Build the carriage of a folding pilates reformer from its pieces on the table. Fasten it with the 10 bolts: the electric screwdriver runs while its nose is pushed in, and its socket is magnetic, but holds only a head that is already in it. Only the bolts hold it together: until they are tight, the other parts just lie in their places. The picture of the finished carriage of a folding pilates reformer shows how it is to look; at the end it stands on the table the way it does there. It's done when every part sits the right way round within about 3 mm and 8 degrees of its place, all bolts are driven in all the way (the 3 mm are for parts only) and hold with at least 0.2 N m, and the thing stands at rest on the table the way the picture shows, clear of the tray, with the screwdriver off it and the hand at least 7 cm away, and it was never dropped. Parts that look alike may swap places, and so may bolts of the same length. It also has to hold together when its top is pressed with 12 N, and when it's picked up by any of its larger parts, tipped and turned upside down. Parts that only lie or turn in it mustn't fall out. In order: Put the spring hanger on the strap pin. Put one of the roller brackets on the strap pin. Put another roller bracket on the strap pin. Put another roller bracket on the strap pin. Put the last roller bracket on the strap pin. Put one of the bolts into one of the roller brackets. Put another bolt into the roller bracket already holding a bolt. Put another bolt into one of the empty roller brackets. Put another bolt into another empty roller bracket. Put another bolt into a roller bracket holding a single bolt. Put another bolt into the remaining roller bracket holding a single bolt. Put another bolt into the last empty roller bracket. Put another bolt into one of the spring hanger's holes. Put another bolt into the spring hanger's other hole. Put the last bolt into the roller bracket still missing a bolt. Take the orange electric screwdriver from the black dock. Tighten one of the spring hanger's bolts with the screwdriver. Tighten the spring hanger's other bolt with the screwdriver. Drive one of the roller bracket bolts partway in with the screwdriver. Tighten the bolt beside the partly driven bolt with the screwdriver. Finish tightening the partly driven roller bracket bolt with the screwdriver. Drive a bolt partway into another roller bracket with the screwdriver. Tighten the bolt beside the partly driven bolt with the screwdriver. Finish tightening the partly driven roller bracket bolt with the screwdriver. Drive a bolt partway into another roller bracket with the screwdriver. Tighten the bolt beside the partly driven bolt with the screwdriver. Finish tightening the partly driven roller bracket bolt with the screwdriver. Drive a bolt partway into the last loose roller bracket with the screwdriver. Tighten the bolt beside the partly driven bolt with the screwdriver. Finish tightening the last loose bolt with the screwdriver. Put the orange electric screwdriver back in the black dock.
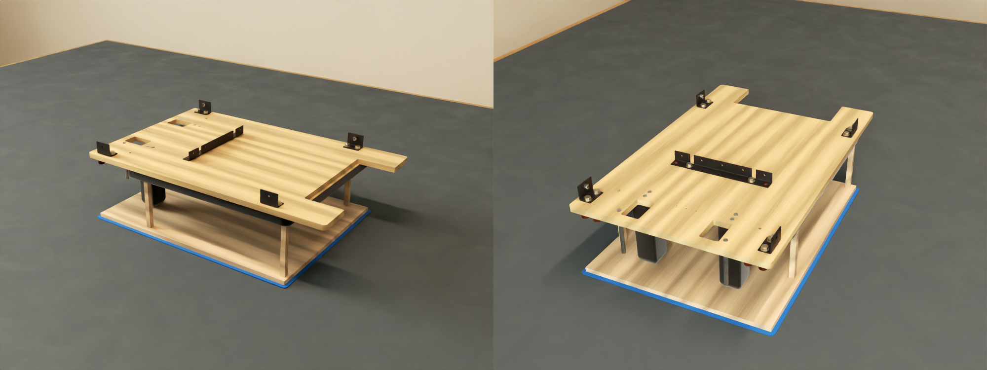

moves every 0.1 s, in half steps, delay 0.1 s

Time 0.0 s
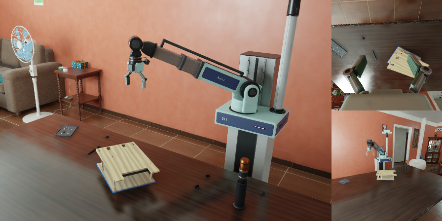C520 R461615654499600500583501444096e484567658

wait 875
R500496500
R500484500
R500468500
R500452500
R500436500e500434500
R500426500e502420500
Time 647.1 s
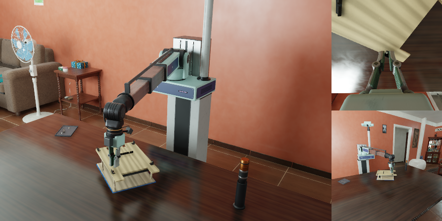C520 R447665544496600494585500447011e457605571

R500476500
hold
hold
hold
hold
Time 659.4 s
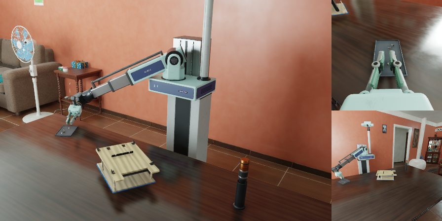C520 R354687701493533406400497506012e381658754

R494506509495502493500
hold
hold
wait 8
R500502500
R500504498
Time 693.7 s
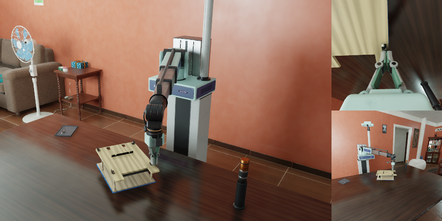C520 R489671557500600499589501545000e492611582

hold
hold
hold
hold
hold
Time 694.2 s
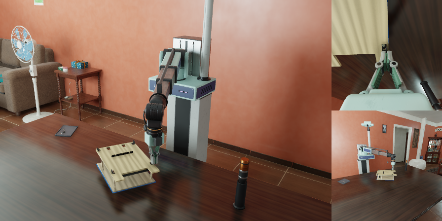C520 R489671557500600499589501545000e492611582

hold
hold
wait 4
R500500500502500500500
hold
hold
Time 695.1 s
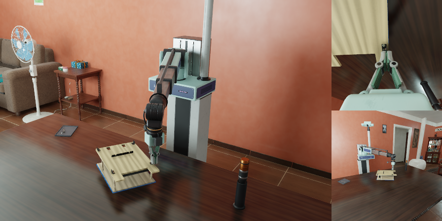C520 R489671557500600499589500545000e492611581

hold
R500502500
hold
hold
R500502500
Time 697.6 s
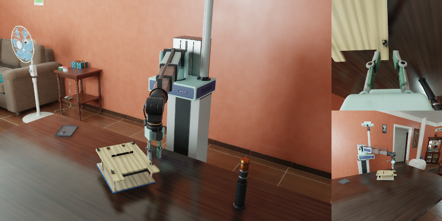C520 R489663557500600500589500545032e492604581

hold
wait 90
R498500502
R490498508500504500500
R478496520498508502500
R458492539497514504500
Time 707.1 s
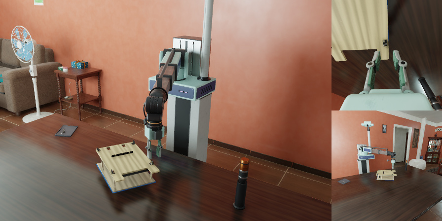C520 R488663558500600500590500544032e491604582

R440492558497520504500
R427496572495522503500
R417500582495524503500
R406504588495524505500
R399506593495526505484
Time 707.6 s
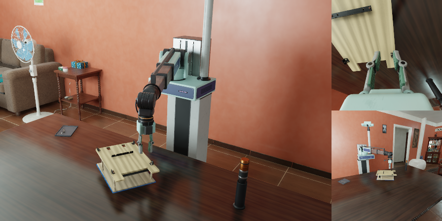C520 R475662570497600497595503531032e480603597

R394506596495526505500
R396506598495526505500
R396506598495526505500
R396508598495526503500
R398510599495526503500
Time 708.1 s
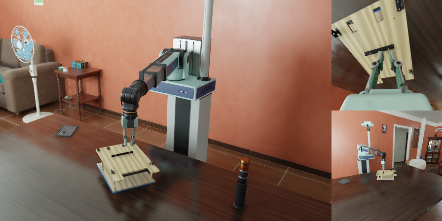C520 R456663587494600494599507515016e467604613

R400514597493524503500
R405514594493522503500
R408514590495522503500
R406512590495524503500
R401512593495524505500
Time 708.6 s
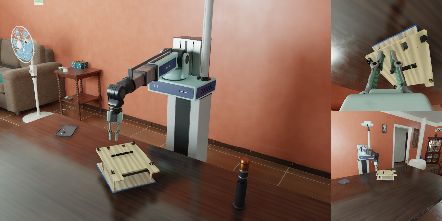C520 R434666608491599491600509497016e449607635

R400514597493524505500
R400518599493524503500
R402520597493524503500
R400520597493524503500
R399520595493524503500
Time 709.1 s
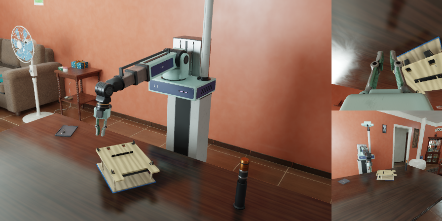C520 R414669626488599488597510480016e434610653

R399518595493524503500
R399516591493524503500
R401516591493524503500
R399516593493524503500
R399518595494524501500
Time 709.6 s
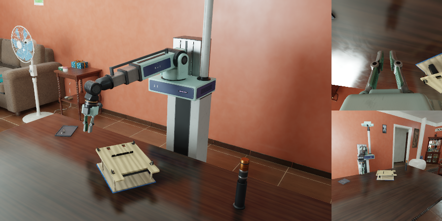C520 R393673644484598485593509463016e419613670

R399520593494524501500
R399520593494524501500
R401520591493524503500
R403520594491524502500
R404522596492524500500
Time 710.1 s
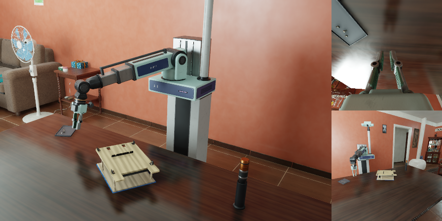C520 R373677663481597483585507448016e402617686

R406524596492524500500
R407526592492524500500
R413528585492524500500
R418530580492524500500
R430528570492522500500
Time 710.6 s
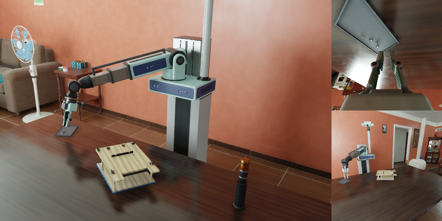C520 R354682680479596480576503435016e387622702

R447524553494518501500
R465518536496512501500
hold
hold
hold
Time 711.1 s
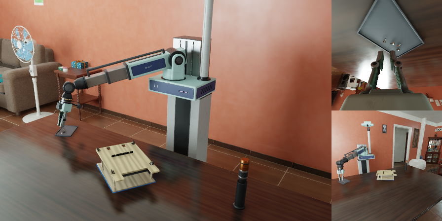C520 R345686689476595479569501427016e381626708

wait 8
R498500500500500500484
R498504500
R498506500
R500510500
R500510502
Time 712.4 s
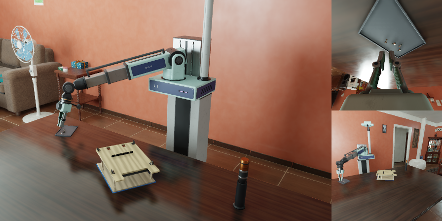C520 R345686689476595479569501427000e381626708

R500512502
R500512502
R500514500
R500514500
R498516500
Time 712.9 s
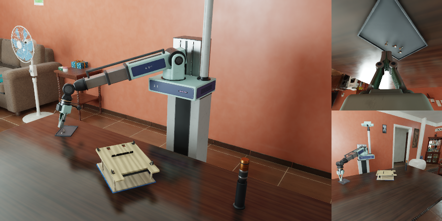C520 R345689689476595479569501427000e381628708

R498516500
R500514500
R500510500
R500508500
R500506500
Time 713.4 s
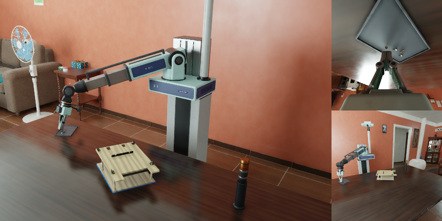C520 R345692689476595479569501427000e380631708

R500506500
hold
R500504500
hold
hold
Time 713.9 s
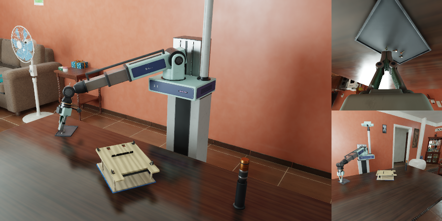C520 R345693689476595479569501427000e380632708

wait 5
R502500502
R505500505
R507500507
R509500508
R509500508
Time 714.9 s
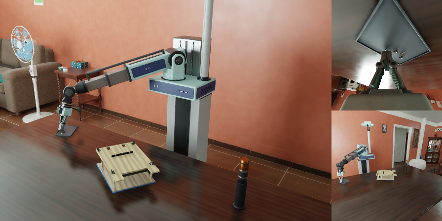C520 R345693690476595479569501427000e381632709

R507500507
R505500505
hold
hold
hold
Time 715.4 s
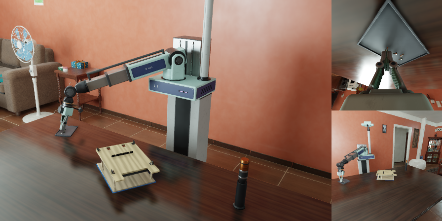C520 R346693691476595479569501427000e382632710

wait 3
R500498500
R498496498
R496488497
R495480495500502500514
R491474492500502500512
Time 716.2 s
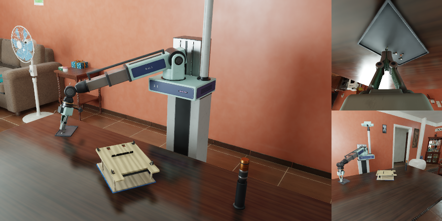C520 R346692691476595479569501427000e382630710

R490470490
R489474492
R491480494
R494486497
hold
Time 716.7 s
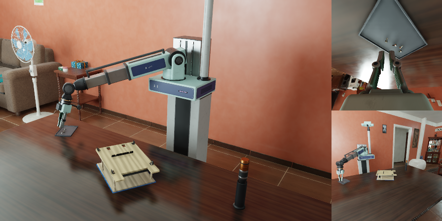C520 R344687689476595479568501427012e380626708

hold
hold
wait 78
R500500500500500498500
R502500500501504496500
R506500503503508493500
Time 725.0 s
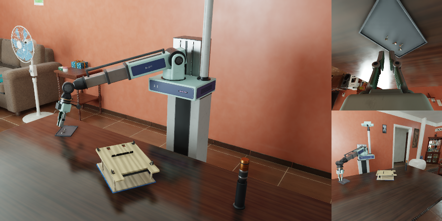C520 R344686689476595479568501427012e380626708

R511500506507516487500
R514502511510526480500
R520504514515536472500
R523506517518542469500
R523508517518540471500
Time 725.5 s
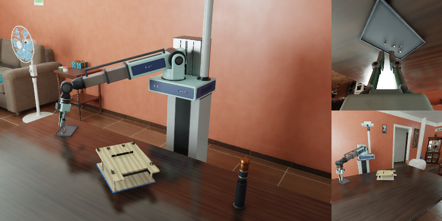C520 R346686691484598486558498419012e378625706

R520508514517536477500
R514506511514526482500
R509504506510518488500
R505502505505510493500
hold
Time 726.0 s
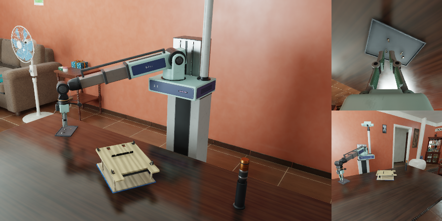C520 R350688693498600500537501407012e373625701

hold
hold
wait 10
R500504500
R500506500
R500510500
